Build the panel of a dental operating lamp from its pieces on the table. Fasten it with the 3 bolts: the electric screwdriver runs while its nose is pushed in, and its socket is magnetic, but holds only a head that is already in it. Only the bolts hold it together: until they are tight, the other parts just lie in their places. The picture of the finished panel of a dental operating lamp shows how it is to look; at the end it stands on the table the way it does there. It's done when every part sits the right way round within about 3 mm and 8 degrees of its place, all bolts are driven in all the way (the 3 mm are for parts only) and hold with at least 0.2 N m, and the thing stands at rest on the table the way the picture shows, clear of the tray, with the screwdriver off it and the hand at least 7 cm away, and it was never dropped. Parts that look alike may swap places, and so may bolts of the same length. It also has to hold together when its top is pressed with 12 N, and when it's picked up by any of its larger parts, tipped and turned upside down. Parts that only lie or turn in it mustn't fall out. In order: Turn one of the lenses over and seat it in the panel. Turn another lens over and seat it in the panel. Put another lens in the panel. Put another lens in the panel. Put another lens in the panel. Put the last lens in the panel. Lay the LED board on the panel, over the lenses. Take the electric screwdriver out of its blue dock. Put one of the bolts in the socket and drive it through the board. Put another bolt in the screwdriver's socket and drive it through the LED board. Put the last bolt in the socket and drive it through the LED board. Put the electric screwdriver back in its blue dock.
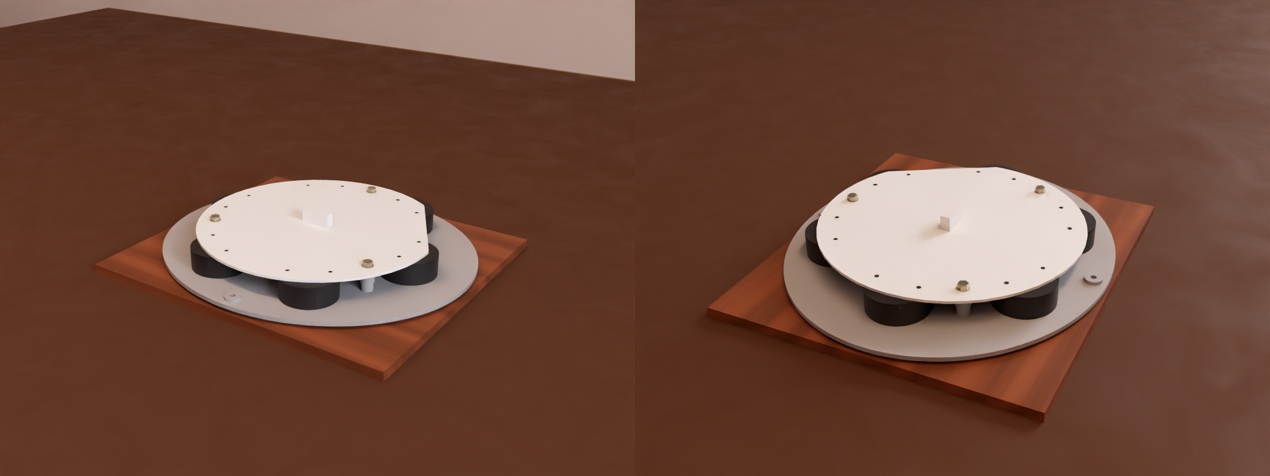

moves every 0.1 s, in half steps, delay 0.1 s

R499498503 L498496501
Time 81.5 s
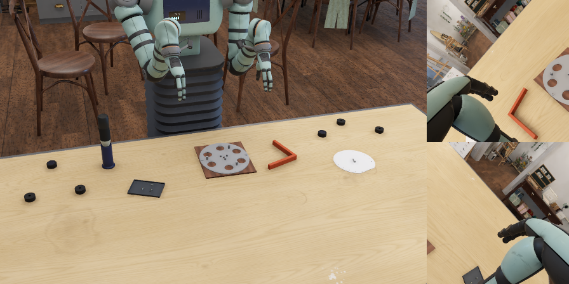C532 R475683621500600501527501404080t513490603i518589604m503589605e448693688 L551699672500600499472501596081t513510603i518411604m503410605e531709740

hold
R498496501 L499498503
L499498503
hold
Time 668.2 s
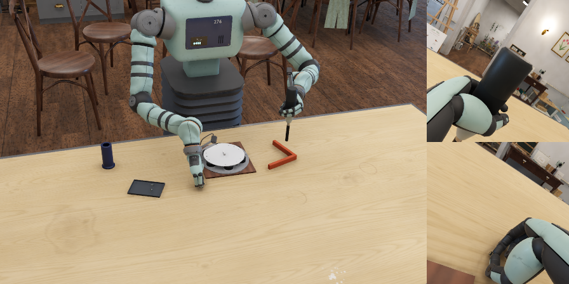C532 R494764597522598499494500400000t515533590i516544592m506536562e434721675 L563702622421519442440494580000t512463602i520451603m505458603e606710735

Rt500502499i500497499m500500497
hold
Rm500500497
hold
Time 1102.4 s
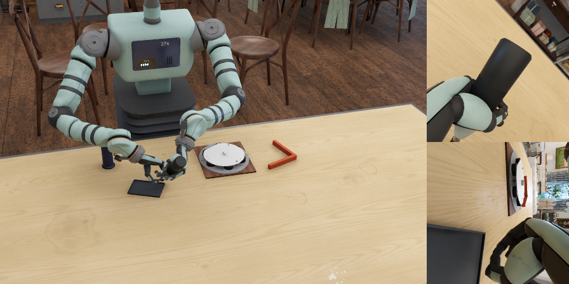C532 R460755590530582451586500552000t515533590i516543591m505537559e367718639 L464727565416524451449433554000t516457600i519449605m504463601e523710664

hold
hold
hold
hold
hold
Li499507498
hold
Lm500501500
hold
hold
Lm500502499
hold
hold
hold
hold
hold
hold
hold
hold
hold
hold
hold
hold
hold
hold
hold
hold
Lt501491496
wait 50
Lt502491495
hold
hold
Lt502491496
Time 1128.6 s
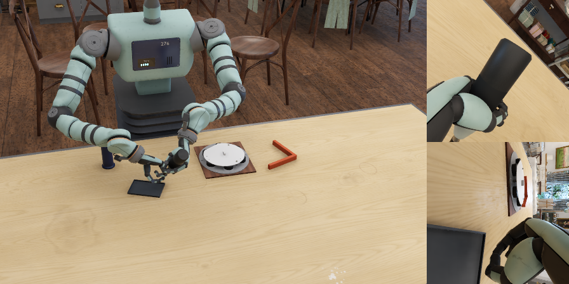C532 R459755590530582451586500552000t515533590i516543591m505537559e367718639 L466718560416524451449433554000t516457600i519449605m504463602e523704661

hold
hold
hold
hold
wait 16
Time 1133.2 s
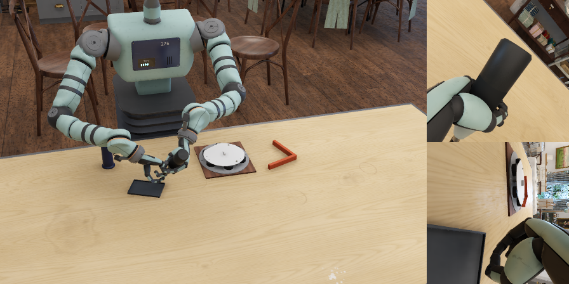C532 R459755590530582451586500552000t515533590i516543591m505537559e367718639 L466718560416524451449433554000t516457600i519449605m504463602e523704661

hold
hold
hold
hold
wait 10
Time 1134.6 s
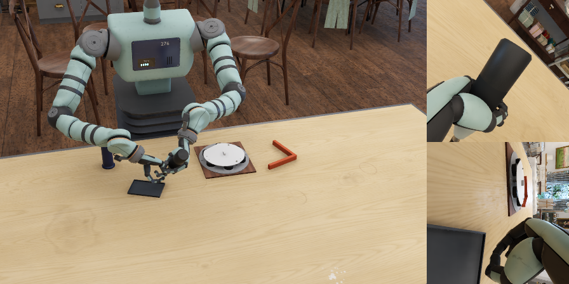C532 R459755590530582451586500552000t515533590i516543591m505537559e367718639 L466718560416524451449433554000t516457600i519449605m504463602e523704661

hold
hold
hold
hold
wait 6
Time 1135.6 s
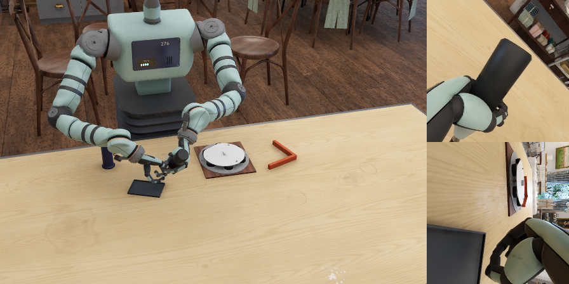C532 R459755590530582451586500552000t515533590i516543591m505537559e367718639 L466718560416524451449433554000t516457600i519449605m504463602e523704661

hold
hold
hold
hold
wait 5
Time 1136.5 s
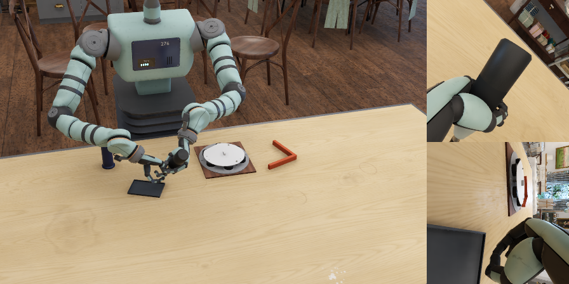C532 R459755590530582451586500552000t515533590i516543591m505537559e367718639 L466718560416524451449433554000t516457600i519449605m504463602e523704661

hold
hold
hold
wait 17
R501494502
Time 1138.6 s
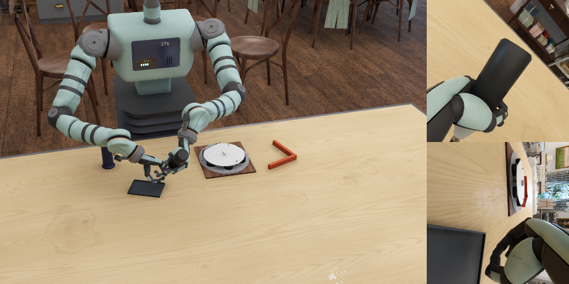C532 R459755590530582451586500552000t515533590i516543591m505537559e367718639 L466718560416524451449433554000t516457600i519449605m504463602e523704661

R501486502
R501476502
R501462502
R499454503
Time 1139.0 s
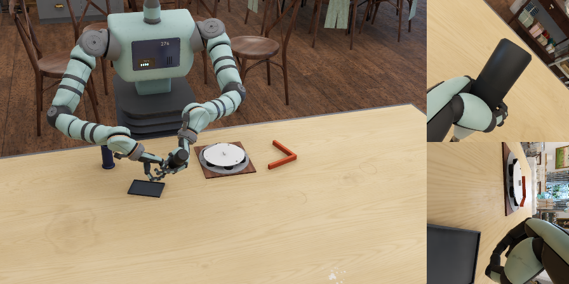C532 R459752590530582451586500552000t515533590i516543591m505537559e367717638 L466718560416524451449433554000t516457600i519449605m504463602e523704661

R500450504
R500452504
R500462504
R501474502
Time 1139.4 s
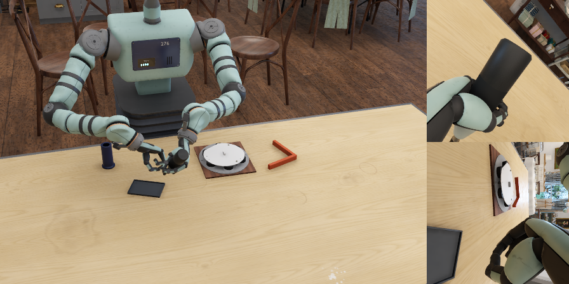C532 R459742590529582451586500551000t515533590i516543591m505537559e365712635 L466718560416524451449433554000t516457600i519449605m504463602e523704661

Li499507497
hold
hold
hold
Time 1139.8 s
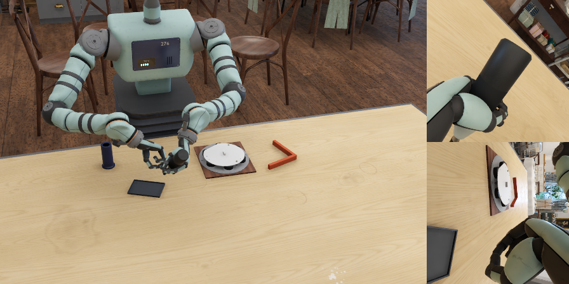C532 R459740590529582451586500552000t515533590i516543591m505537559e365711634 L466718560416524451449433554000t516457600i518449604m504463602e523704661

Li500507498
hold
hold
Li499507498
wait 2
B499503500
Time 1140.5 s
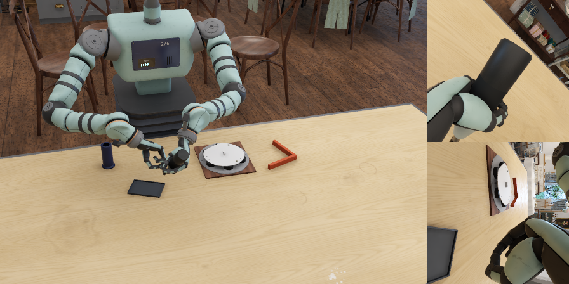C532 R459740590530582451586500552000t515533590i516543591m505537559e365711634 L466718560416524451449433554000t516457600i519449604m504463602e523704661

B496512500
B492525500
L511492510498500501500 B489537500
B486547500
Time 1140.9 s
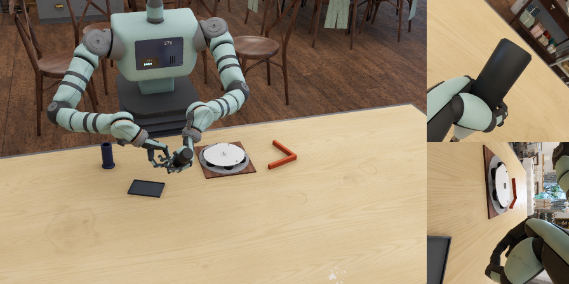C532 R465741594530582451586499552000t515533590i516543591m505537559e370711638 L471718564416524451449434554000t516457600i519449604m504463602e528704664

R506494506498502501500 B483553500
B482557500
B483557500
B484554500
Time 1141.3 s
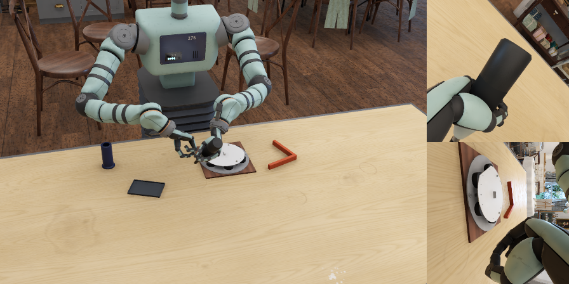C532 R487740608529582450586500551000t515533590i516543591m505537559e389711651 L494718579416523451449433555000t516457600i519449604m504463602e548704677

B485548500
B488538500
B492526500
B496514500
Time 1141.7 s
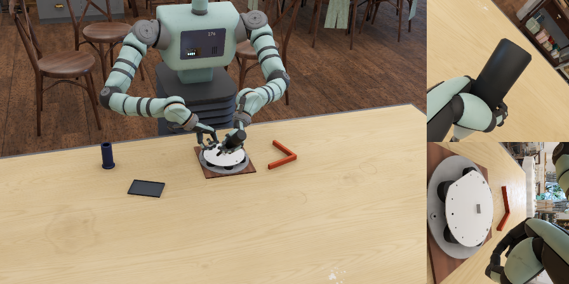C532 R505740620529582450586501551000t515533590i516543591m505537559e408711663 L512718590416523451450433555000t516457600i519449604m504463602e566704689

hold
hold
hold
hold
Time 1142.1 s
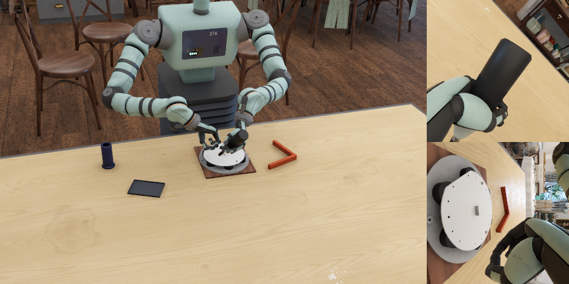C532 R505741620529582451586500551000t515533590i516543591m505537559e411711665 L512718590416524451449433555000t516457600i519449604m504463602e569704691

hold
hold
hold
hold
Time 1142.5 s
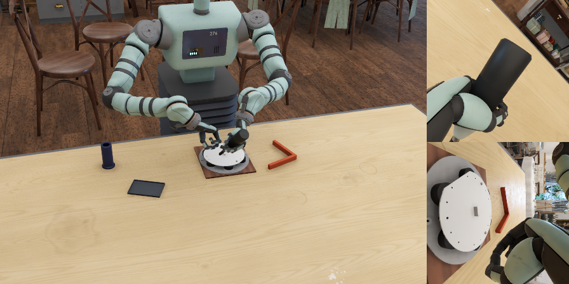C532 R506740620529582451586500551000t515533590i516543591m505537559e411711665 L512718591416523451449433555000t516457600i519449604m504463602e569704691

hold
hold
hold
hold
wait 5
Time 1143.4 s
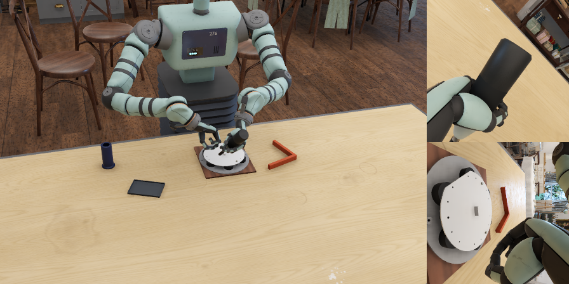C532 R506740620529582451586500551000t515533590i516543591m505537559e411711665 L512718591416523451449433555000t516457600i519449604m504463602e569704691

hold
hold
hold
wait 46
R500492504
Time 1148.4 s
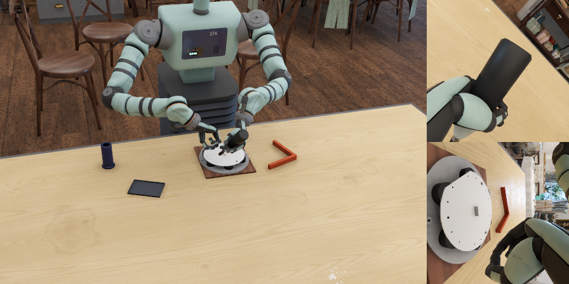C532 R506740620529582451586500551000t515533590i516543591m505537559e411711665 L512718591416523451449433555000t516457600i519449604m504463602e569704691

R500486504
R500478504502502499500
R500472507505506497500
R497474511510512494500 L501492502
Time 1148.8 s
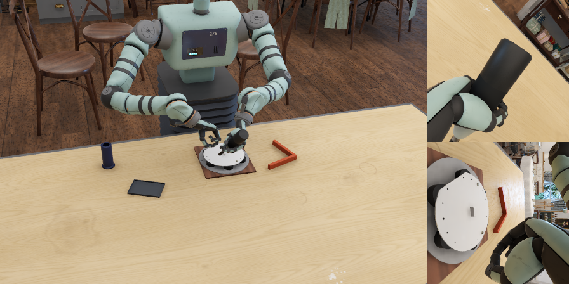C532 R506737621529582451587499550000t515533590i516543591m505537559e410710664 L512718591416523451449433555000t516457600i519449604m504463602e569704691

R495484515516518492500 L503486498
R495494519520520490500 L501480494499502498500
R494500520523522488500 L493472493496504498500
R492500521523524488500 L478470495491510496500
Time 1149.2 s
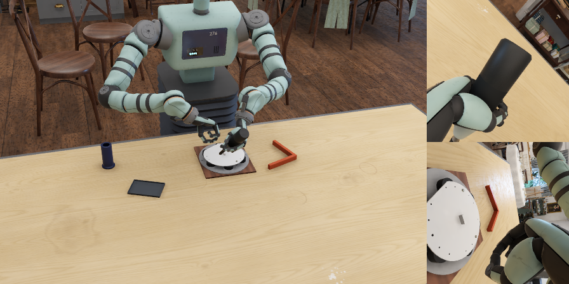C532 R504735624528586459592487536000t515533590i516543591m505537559e408710665 L512716589416523452450434556000t516457600i519449604m504463602e569703690

R490502522523526488500 L454474502485516498500
R493504523523526488500 L434480508479520496500
R493502523523524488500 L420486512478522495500
R493502523523524488500 L417488518476524496500
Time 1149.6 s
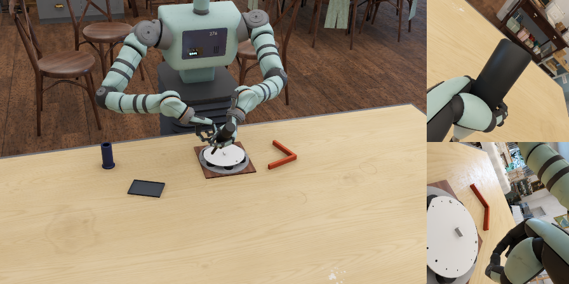C532 R502737628529591469596474514000t515533590i516543591m505537559e404713670 L500711589410520460457443570000t516457600i519449604m504463602e564701688

R495504522523526488500 L420492526476524496500
R495504522523526488500 L429494541476524496500
R495502522523524488500 L442496559476524496500e503522512
R495502522523524488500 L461496571476524496500
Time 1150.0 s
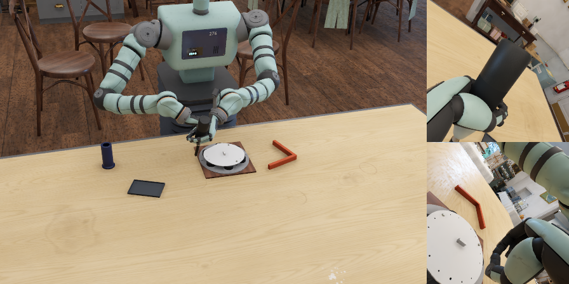C532 R500738633533592480593465489000t515533590i516543591m505537559e401717675 L483711596405517474469459586000t516457600i519449604m504463602e558703688

R494502520523524488500e497530533 L484500580476524496500
R492504521523526488500 L504502587476526496500
R493504523523526488500 L523502587476526496500
R495504522520524487500 L534504589476526496500e584500530
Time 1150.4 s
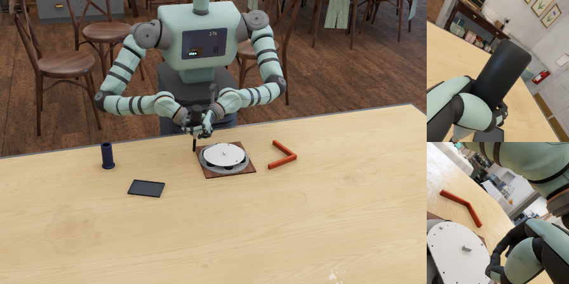C532 R498740637538592491585461464000t515533590i516543591m505537559e399723683 L480712613402517488485476596000t516457600i519449604m504463602e565711694

R495504522521524489500 L537504590478526495500t502490495
R495504522523526488500 L536508581481524495500i499506498
R494504520523526488500 L528516565485522498500
R492504521523524488500 L518522545489516497500
